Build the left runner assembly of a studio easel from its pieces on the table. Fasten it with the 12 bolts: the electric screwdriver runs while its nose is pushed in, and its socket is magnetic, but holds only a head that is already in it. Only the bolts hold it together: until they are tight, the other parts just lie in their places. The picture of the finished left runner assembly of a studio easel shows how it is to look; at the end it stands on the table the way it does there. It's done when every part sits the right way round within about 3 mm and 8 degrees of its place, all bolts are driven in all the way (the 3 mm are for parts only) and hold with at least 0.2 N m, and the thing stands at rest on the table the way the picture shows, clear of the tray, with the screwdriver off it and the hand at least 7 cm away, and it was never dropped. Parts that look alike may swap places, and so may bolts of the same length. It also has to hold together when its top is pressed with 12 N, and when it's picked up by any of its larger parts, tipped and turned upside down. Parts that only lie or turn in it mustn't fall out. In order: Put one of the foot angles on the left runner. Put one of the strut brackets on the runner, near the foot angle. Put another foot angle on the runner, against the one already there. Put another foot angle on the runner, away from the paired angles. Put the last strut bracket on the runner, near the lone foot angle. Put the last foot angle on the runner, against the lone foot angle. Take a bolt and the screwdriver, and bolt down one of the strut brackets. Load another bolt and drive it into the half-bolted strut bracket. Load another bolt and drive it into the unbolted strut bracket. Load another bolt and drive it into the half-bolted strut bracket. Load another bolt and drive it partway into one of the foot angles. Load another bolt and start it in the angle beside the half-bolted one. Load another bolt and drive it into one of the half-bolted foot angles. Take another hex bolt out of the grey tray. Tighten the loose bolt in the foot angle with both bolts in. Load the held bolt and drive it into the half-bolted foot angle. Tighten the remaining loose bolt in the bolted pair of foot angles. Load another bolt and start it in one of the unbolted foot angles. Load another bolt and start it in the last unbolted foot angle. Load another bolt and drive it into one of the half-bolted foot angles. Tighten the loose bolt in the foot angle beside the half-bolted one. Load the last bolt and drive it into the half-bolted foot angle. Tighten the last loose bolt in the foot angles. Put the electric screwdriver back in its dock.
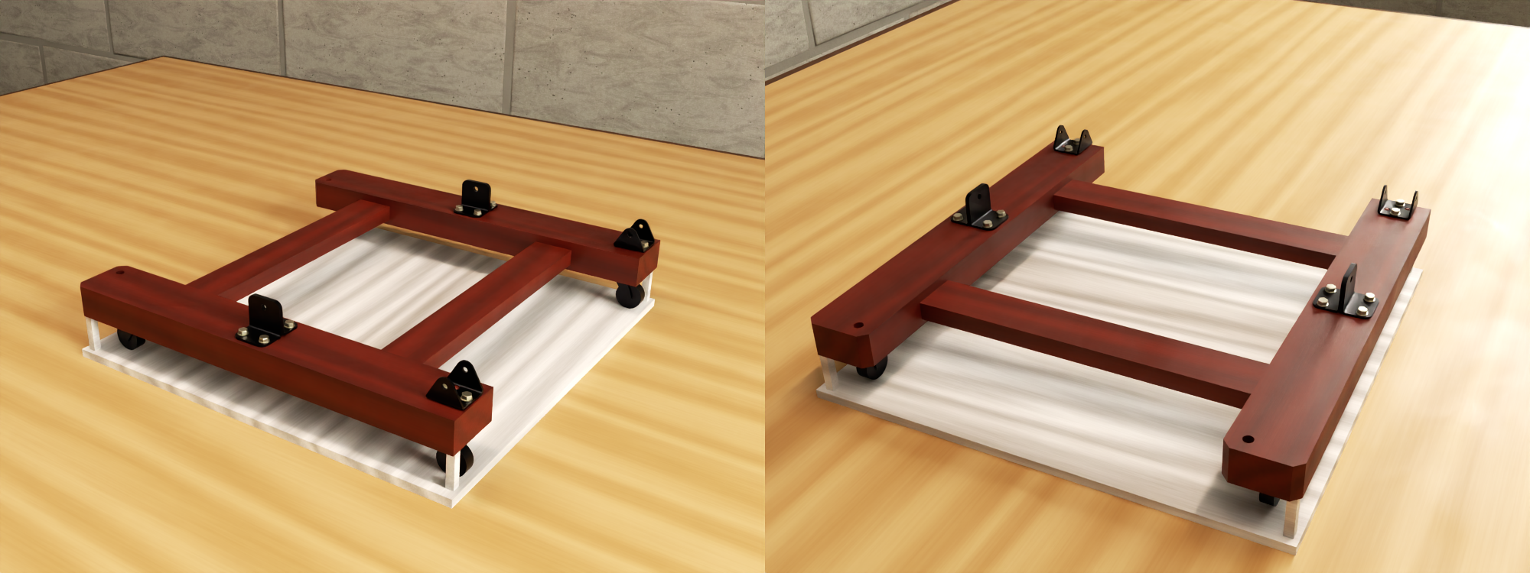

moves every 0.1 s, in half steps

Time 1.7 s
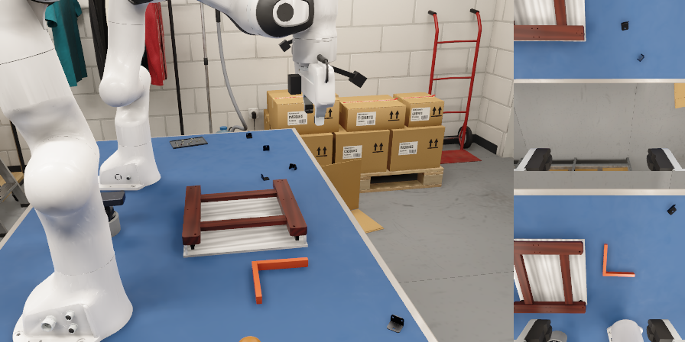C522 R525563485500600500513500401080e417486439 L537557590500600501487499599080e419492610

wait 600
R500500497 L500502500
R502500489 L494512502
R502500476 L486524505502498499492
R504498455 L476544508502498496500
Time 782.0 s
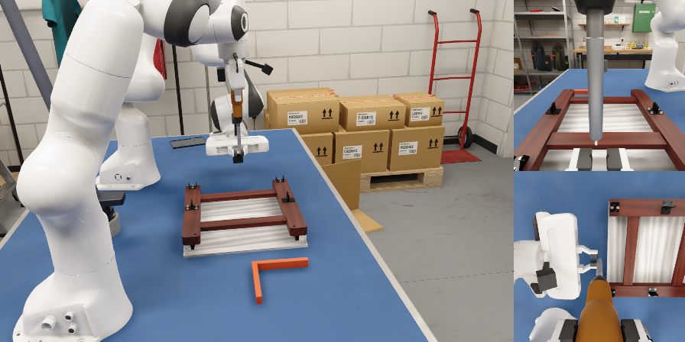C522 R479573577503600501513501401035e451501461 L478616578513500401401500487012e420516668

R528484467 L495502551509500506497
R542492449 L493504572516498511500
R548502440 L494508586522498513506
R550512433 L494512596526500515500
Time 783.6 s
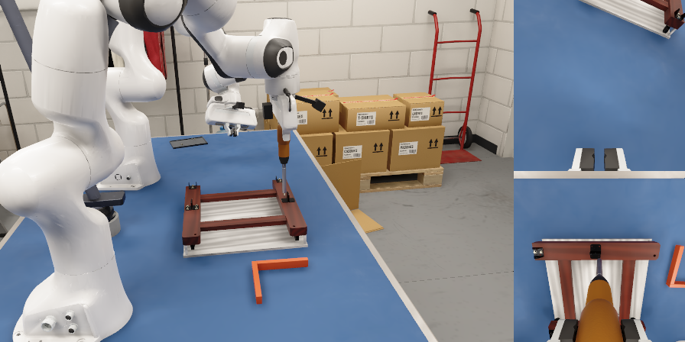C522 R511590534503600500513499401035e447494443 L467627659509572431411475463008e405496649

R498516501 L441514578530490513500
L433510572530490513500
L428510563530490513500
R500498500 L421510561531490512500
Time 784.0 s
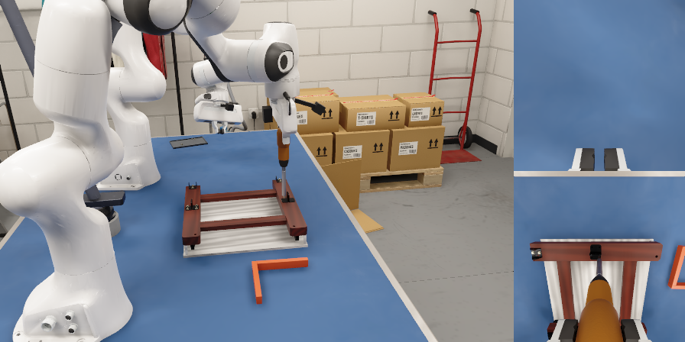C522 R511591535503600500513499401035e449495442 L454629672507584446416476452008e402493644

L417514559531488512500
L414514556530488510500
L415514553530488510500
L414514556530488510500
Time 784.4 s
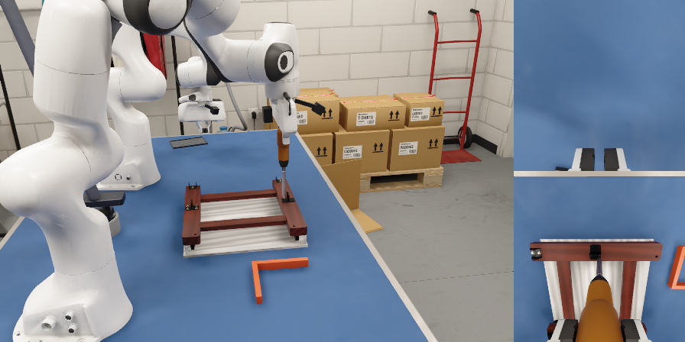C522 R511592534503600500513499401035e448495442 L434632686505595468423483439008e399491639

L414516556530488510500
L414514556532488509500
L414514556530488507500
L422518550528488507500
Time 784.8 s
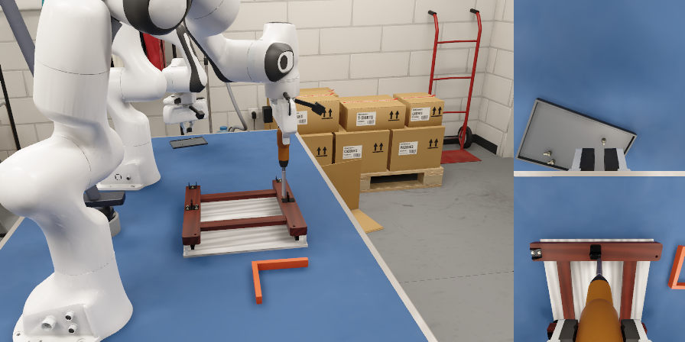C522 R511592534503600500513499401035e448495442 L416635698502599489430493429008e395491641

L435520540524490505500
L454518529518492504500e480510530
L470516517511496502500
L486512508
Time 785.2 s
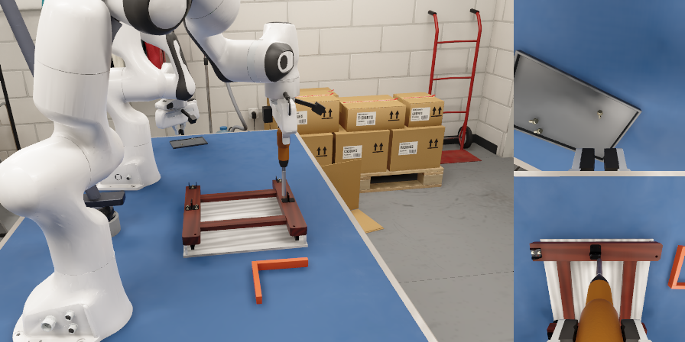C522 R511592534503600500513499401035e448495442 L408639704500600499433500426008e391493647

L492506503503500500500
hold
hold
hold
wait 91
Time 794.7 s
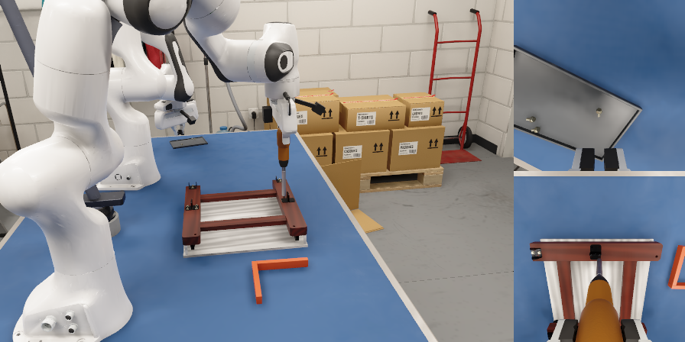C522 R511592535503600500513499401035e449495442 L407639704500600500433500426008e391493648

R500502500 L500504500
R501506502 L500508500
R500510503 L500518500
R500508500 L500526500
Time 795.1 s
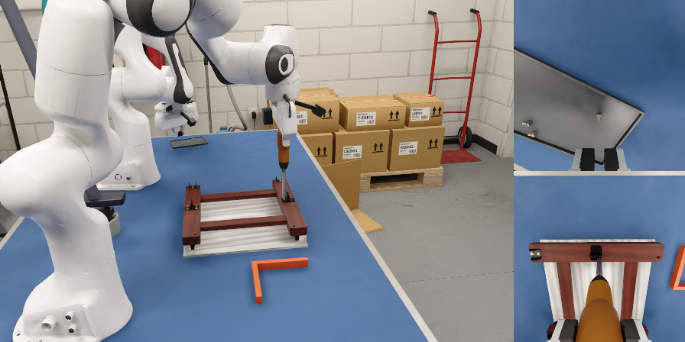C522 R511593535503600500513499401035e450496443 L407642704500600500433500426008e391494650

R499506498 L500532500
R499504498 L500530500
R500504500 L502524499
L502514499
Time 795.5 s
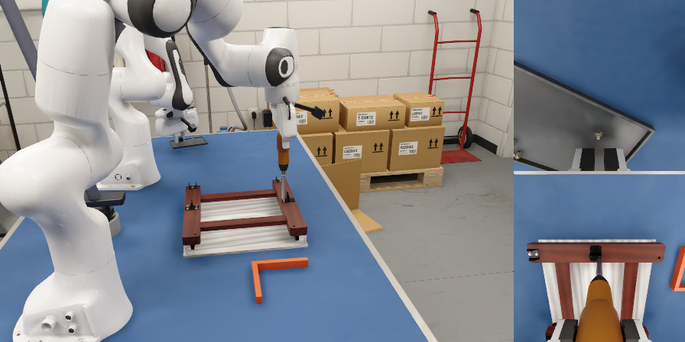C522 R511594535503600500513499401035e450496443 L407647704500600500433500425008e392498657

R501502502 L500508500
R501504502 L500506500
R500504500 L500506500
R503502500 L500504500
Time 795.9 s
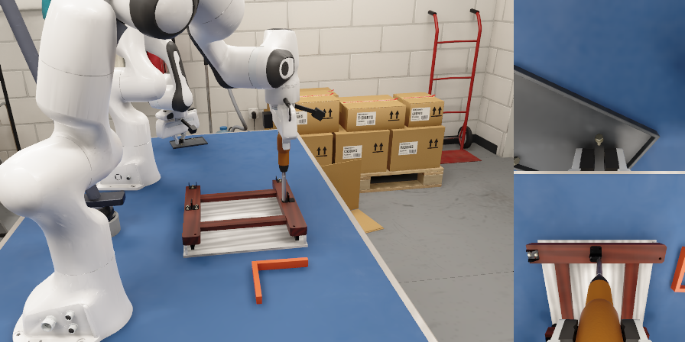C522 R511595535503600500513499401035e451496443 L407649704500600500433500426008e393499658

R503500500498500501500 L500504500
R501500502 L500504500
L498504501
hold
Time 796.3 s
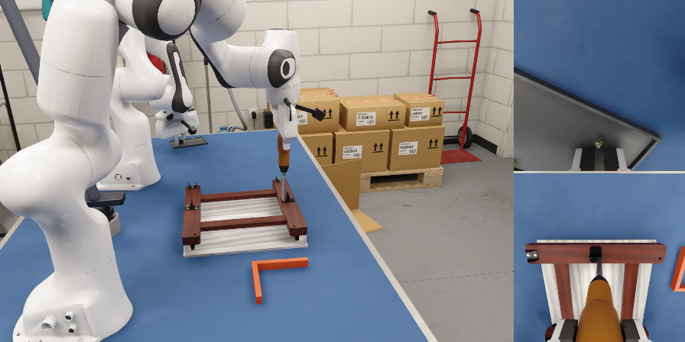C522 R512595535502600499513499401035e452497443 L407650704500600500433500426008e393500659

L501502502
hold
L502502499
hold
L500502500
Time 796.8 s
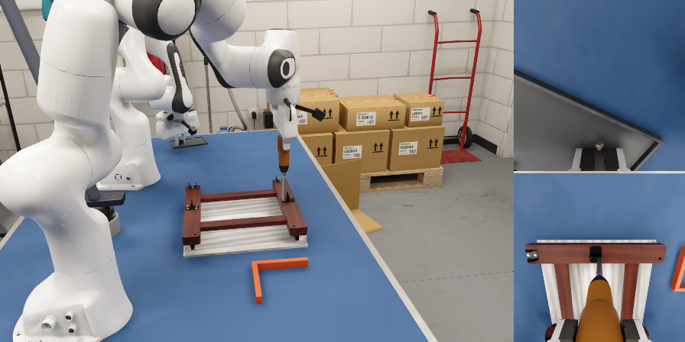C522 R512595535502600499513499401035e452497443 L408650704500600500433500426008e394500660

hold
hold
L500502500
hold
hold
L500504500
hold
hold
L499506498
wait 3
